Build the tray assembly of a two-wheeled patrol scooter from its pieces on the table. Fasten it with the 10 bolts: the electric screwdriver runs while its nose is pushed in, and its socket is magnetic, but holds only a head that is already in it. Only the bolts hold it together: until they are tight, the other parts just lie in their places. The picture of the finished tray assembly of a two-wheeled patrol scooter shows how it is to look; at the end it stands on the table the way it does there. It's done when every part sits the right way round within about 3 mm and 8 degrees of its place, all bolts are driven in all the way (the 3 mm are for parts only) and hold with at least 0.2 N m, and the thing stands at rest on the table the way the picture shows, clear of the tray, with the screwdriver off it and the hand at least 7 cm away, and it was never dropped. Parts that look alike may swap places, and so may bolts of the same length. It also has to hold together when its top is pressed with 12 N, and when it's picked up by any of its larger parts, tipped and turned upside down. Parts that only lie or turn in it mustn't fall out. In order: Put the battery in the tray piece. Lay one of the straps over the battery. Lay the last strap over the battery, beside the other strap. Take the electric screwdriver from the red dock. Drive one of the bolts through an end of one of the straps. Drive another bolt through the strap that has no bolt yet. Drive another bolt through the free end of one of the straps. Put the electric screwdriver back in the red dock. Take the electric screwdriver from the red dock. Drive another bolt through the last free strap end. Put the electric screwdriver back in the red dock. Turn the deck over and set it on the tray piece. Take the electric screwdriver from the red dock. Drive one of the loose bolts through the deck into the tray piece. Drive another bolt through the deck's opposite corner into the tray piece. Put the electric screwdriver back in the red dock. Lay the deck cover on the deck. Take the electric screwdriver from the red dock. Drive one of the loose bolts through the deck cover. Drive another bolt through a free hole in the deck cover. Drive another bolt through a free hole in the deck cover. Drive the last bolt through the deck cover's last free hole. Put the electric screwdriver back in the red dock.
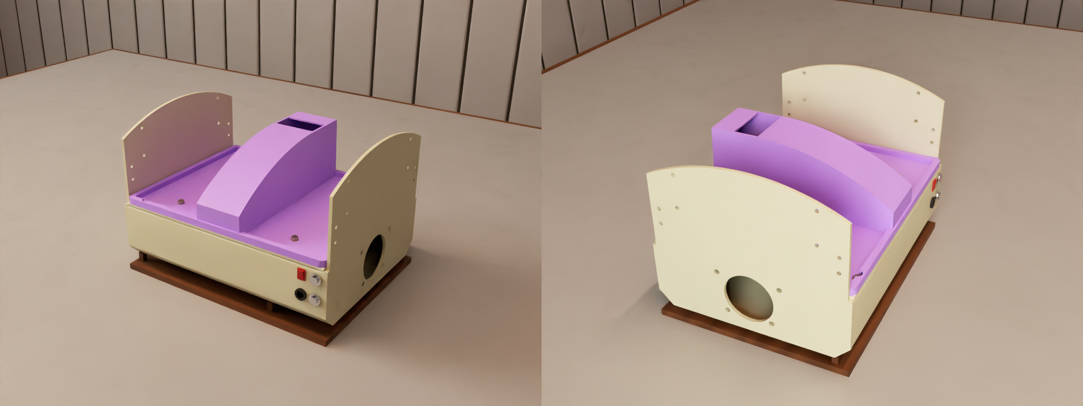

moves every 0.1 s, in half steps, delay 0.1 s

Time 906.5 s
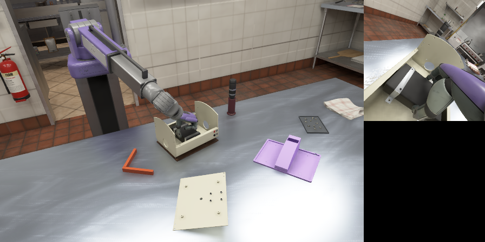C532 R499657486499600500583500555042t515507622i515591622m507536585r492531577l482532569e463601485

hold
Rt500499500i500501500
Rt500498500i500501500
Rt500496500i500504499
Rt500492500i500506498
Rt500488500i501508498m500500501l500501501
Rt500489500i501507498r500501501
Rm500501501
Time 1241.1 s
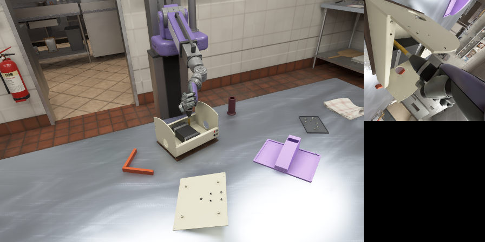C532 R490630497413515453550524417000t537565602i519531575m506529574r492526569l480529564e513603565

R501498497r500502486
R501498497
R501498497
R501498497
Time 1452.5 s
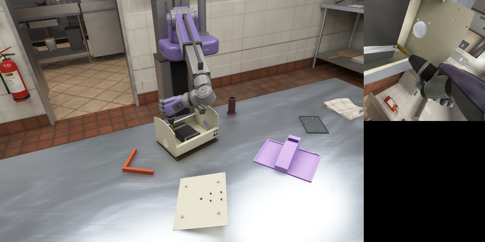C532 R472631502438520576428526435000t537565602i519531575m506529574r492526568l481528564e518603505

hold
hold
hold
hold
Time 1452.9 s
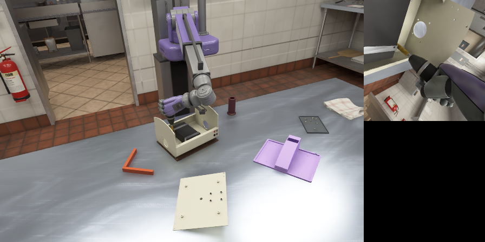C532 R472632502438520576428526435000t537565602i519531575m506529574r492526568l481528564e518604505

hold
hold
Rm500501499
hold
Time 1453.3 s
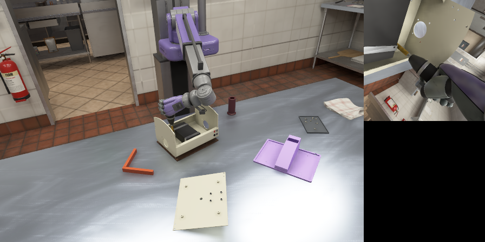C532 R472632502439520576428526435000t537565602i519531575m506529574r492526568l481528564e518604505

hold
hold
hold
hold
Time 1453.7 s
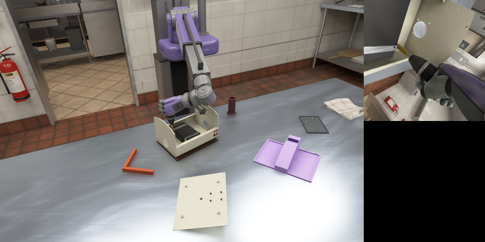C532 R472632502438520576428526435000t537565602i519531575m506529574r492526568l481528564e518604505

Rm500500498
Rr500503485
hold
Rm500499499
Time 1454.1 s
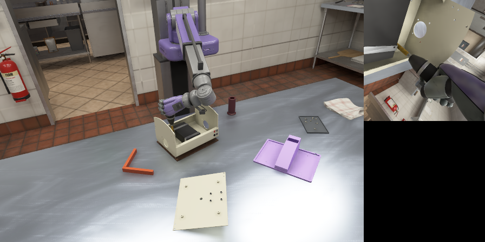C532 R472632502438520576428526435000t537565602i519531575m506529574r492526568l481528564e518604505

hold
hold
hold
R500498500
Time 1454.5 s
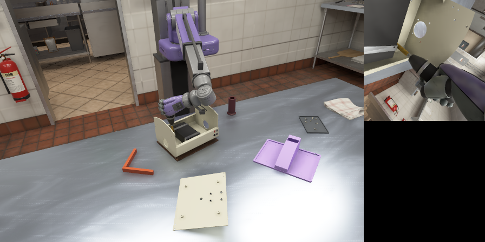C532 R472632502438520576428526435000t537565602i519531575m506529574r492526568l481528564e518604505

R501492497
R501492497
hold
hold
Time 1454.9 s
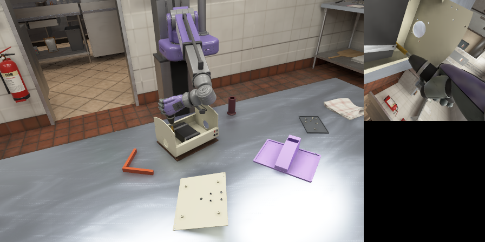C532 R473631501438519577428526436000t537565602i519531575m506529574r492526568l481528564e519603504

hold
hold
hold
Rm500500498
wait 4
R499496503
R499492503
R500492500
R501494496
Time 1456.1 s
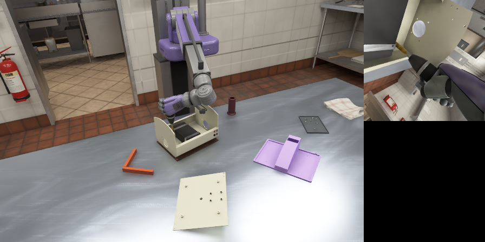C532 R473630501438518577428526436000t537565602i519531575m506529574r492526568l481528564e519603504

hold
hold
R500498500
hold
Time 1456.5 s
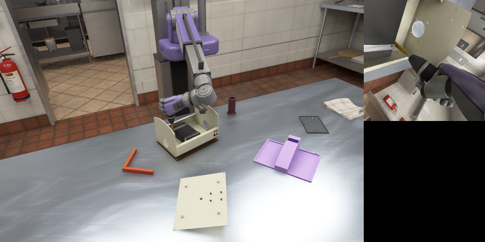C532 R473630501438518577428526436000t537565602i519531575m506529574r492526568l481528564e519603504

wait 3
Rm500501499
hold
R500500500
hold
R500502500m500500499
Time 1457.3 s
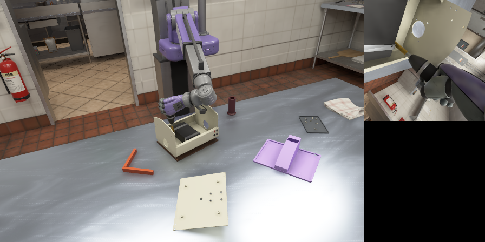C532 R473630501438518577428526436000t537565602i519531575m506529574r492526568l481528564e519603504

hold
R498500501
R498500501
Rm500499499
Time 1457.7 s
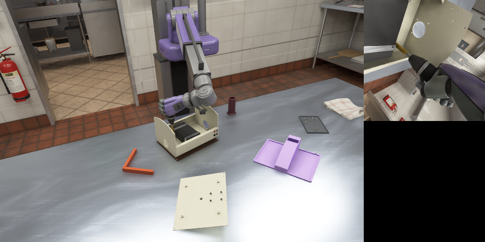C532 R473630501438518577428526436000t537565602i519531575m505529574r492526568l481528564e519603504

hold
R500498500
hold
hold
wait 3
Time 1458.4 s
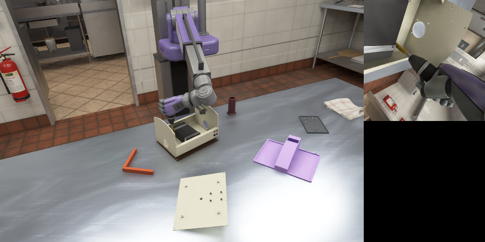C532 R473630501438518577428526436000t537565602i519531575m505529574r492526568l481528564e519603504

Rm500500498
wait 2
R500496500
R500492500
R499492504
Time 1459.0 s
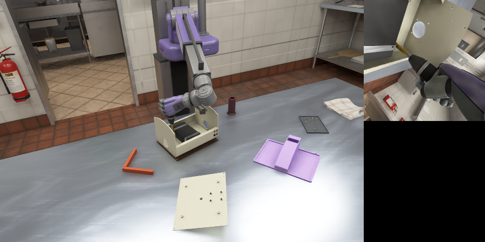C532 R473630501438518577428526436000t537565602i519531575m505529574r492526568l481528564e519603504

R499494509
hold
hold
hold
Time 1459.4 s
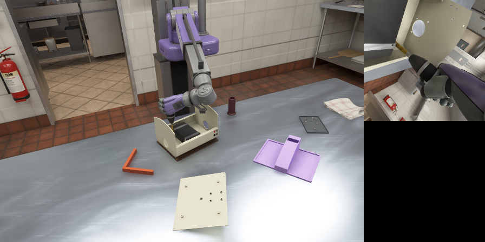C532 R473630501438518577428526436000t537565602i519531575m505529574r492526568l481528564e519602505

Rm500500499r499503485
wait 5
R499498503
R499500503
R499502503
hold
R501500502
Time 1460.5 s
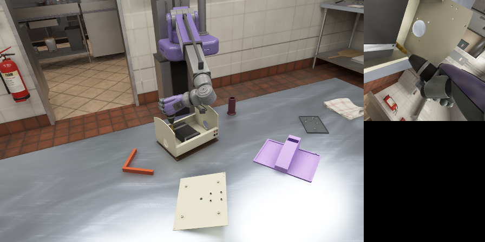C532 R473630502438518577428526436000t537565602i519531575m505529574r491526568l481528564e519603505

R501500502
hold
R499500503i500499477
Rr500503484
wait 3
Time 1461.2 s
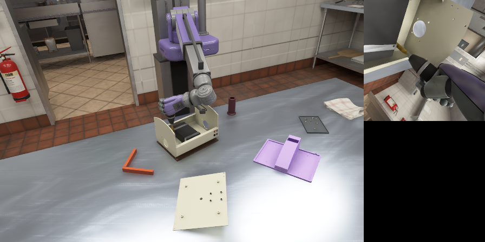C532 R473631502438519577428526436000t537565602i519531575m505529574r492526568l481528564e519603505

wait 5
R498500501
R497500499
R497502499
hold
R498502501i501499477
R498502501
hold
hold
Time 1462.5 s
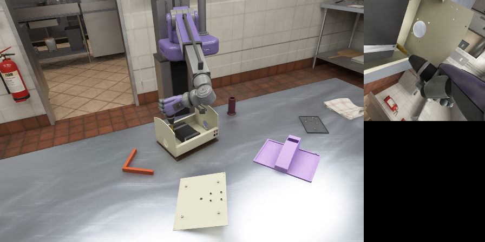C532 R472631501438519576428526436000t537565602i519531575m505529574r492526568l481528564e518603505

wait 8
R499502503
hold
hold
R500502500
hold
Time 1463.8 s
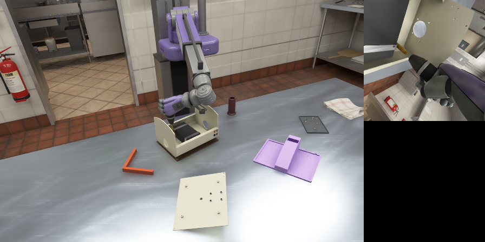C532 R472631502439520576428526435000t537565602i519531575m505529574r492526568l481528564e518603505

hold
R498502501
hold
hold
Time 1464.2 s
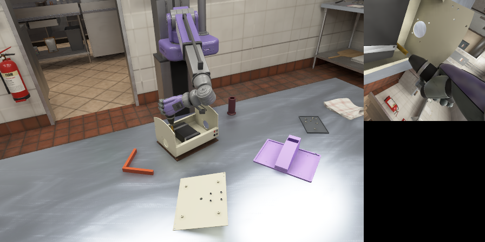C532 R472631502439520576428526435000t537565602i519531575m505529574r492526568l481528564e518603505

R500502500
hold
hold
hold
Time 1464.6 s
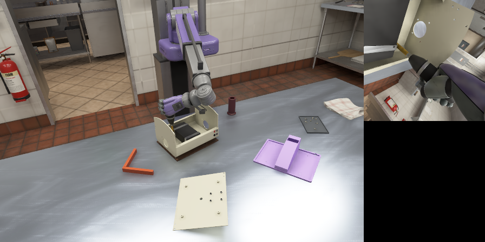C532 R472631502439520576428526435000t537565602i519531575m505529574r492526568l481528564e518603505

R498504501m501501499
hold
R500502500
hold
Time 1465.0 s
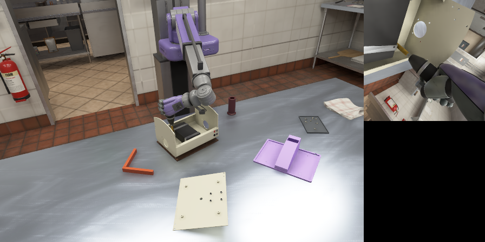C532 R472632502439520576428526435000t537565602i519531575m506529574r492526568l481528564e518603505

Rm500500498
hold
R498504501
hold
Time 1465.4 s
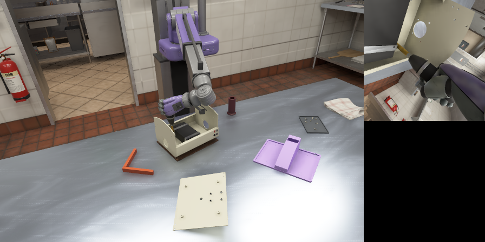C532 R472631502439520576428526435000t537565602i519531575m506529574r492526568l481528564e518604505

R500502500m499499499
hold
hold
hold
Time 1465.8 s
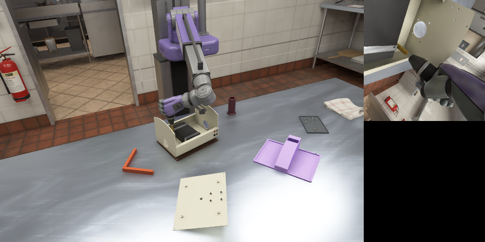C532 R472631502439520576428526435000t537565602i519531575m505529574r492526568l481528564e518603505

R498504501
hold
R500502500
hold
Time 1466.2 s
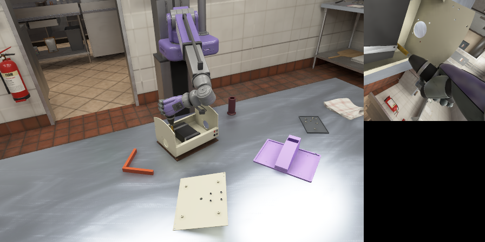C532 R472632502439520576428526435000t537565602i519531575m505529574r492526568l481528564e518603505

Rm501500498
hold
R498504501
hold
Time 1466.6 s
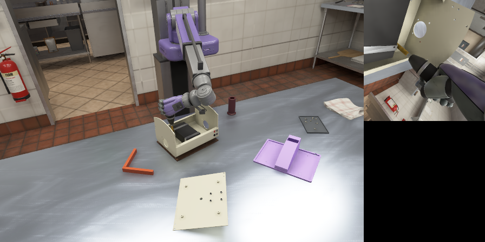C532 R472632502439520576428526435000t537565602i519531575m506529574r492526568l481528564e518604505

hold
R500502500
hold
hold
